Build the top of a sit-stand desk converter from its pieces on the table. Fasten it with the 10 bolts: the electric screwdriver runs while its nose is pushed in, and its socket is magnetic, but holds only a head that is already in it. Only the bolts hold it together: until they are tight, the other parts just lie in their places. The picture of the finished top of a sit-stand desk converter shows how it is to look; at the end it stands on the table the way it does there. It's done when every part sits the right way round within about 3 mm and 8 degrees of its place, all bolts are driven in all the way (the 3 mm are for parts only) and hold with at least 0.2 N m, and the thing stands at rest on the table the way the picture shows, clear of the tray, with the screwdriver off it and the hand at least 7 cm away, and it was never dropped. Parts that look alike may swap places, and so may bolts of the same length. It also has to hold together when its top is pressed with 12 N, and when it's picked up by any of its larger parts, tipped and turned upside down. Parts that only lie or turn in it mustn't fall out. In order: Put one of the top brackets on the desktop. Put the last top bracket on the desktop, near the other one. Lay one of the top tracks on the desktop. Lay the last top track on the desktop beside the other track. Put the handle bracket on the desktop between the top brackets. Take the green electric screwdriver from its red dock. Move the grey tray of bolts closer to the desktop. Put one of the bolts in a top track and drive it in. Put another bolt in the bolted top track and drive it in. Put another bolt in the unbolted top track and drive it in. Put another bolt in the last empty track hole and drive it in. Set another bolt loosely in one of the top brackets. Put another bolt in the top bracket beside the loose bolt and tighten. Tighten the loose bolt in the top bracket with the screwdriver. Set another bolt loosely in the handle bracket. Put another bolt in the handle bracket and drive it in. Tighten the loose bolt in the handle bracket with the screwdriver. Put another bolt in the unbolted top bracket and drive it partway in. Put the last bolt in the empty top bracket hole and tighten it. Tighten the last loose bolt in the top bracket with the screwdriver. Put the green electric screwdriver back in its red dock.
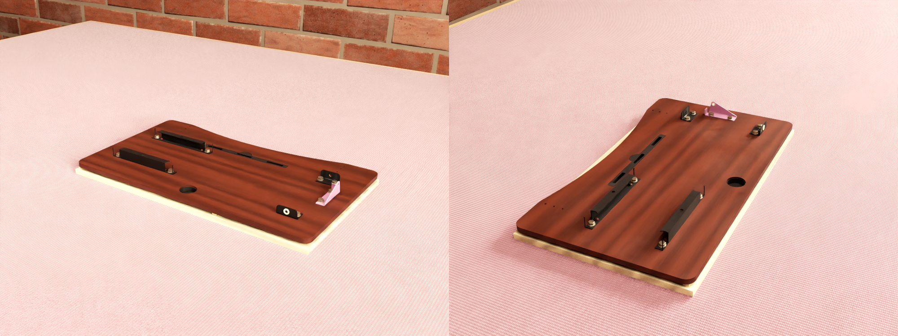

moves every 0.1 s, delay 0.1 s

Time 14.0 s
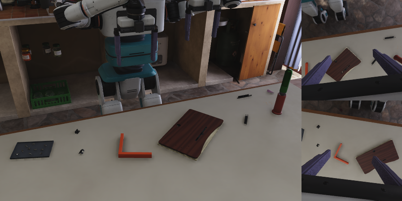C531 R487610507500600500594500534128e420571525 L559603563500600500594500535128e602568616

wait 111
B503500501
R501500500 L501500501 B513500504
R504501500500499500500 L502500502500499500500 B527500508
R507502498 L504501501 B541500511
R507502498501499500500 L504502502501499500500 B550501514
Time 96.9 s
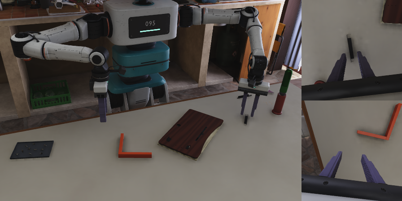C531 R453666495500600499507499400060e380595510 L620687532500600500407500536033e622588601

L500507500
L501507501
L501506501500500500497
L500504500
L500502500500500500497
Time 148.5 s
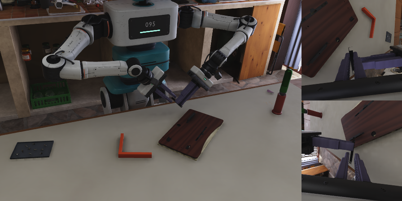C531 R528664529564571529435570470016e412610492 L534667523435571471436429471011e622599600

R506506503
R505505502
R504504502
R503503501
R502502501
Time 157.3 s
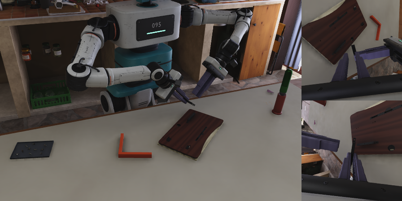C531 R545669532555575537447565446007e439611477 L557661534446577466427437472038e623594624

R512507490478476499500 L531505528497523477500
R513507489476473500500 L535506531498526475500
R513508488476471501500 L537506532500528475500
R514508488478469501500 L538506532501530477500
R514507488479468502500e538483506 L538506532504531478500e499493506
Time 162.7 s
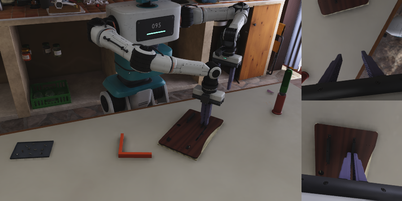C531 R565687513501600500584500445007e494601494 L593666564500600500421500561060e622590633

R499501500
hold
hold
R500502500
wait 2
R500501501500500500500
hold
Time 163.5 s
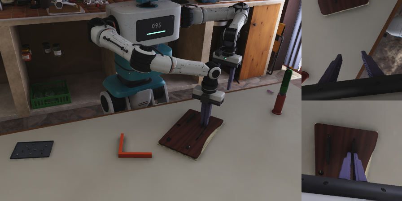C531 R565688513501600500584499445007e494601494 L593666564500600500421500561060e621590633

hold
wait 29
R500501501500500500514 L503500501500499500520
R500501501500500500510 L507501504500496500500
L515503507500492500500
L524504511500487500500
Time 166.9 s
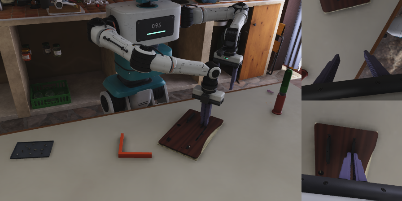C531 R564688514501600500584499445017e494601494 L597667566500600500417500556080e621591637

R500500500 L532505515500482500500
R501497500 L539507517500478500500
R500493499 L544508519500476500500
R498487499 L545507520500475499500
R492483497500502500500 L544507520500475499500
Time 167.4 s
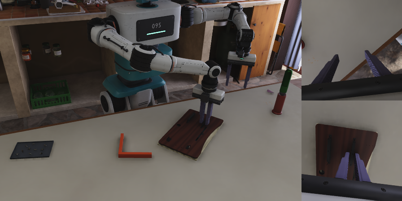C531 R564686514501600499584499445017e494600494 L616670574499600500402499522080e617593648

R484481495500504500500 L544506520500475499500
R474483492501506500540 L544506519500475499500
R463487488501509500540 L544507519500475499500
R456491486500511501540 L545508519500475500500
R453494486500511501540e460488480 L545508520500476500500
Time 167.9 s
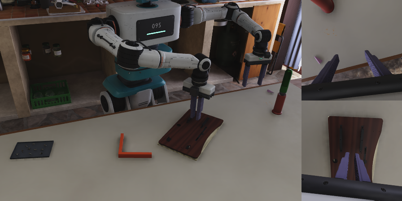C531 R550677509502600500577499436022e483594486 L641674585499600500404499473080e614594654

R451494486500512501527 L545508520501476499500e503497494
R450494485501512501500 L545507520501475499500
R450494484501512501500 L542506518500477499500
R449495485500512502500 L537507516500480499500
R450493485500512502500 L529505513500484499500
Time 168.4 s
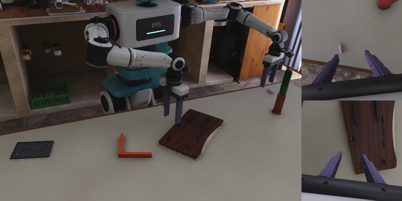C531 R520673501501600499558499419060e451587476 L667678596499600500428499430080e617594648

R450494485500512501500 L519503509500489499500
R450494485500512501500 L511501504501494498500
R450494484501512501500 L505500501
R450494484501512501500
R450493484500511501500
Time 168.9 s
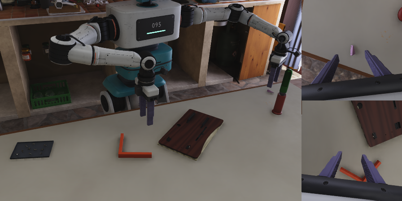C531 R495670494501600500540500408060e426587477 L673679599500600500436500423080e618594646

R453493485500511501500
R458495487500510502500
R467496490500508501500
R478497492500505501500
R488499495500503501500
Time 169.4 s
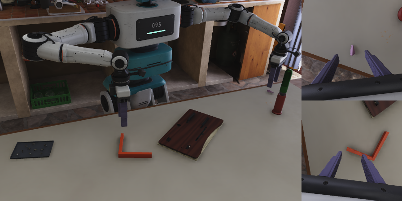C531 R473667488501600500523500403060e399589489 L673679599501600500436500423080e618594646

hold
R499500500
hold
hold
hold
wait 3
